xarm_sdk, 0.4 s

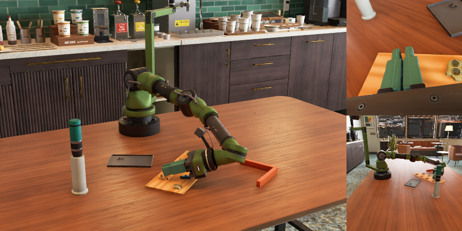R 261 -418 40, -94 -13 -31, -14 99 0, 6. Camera 664 -1599 605, -29 91 -30, 95 31 0
arm.set_servo_cartesian([260.7, -417.5, 39.5, -179.3, -71.8, -172.8])
arm.set_gripper_position(56)

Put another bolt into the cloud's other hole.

arm.set_servo_cartesian([260.8, -417.6, 34.4, -179.3, -71.9, -172.8])
arm.set_gripper_position(0)
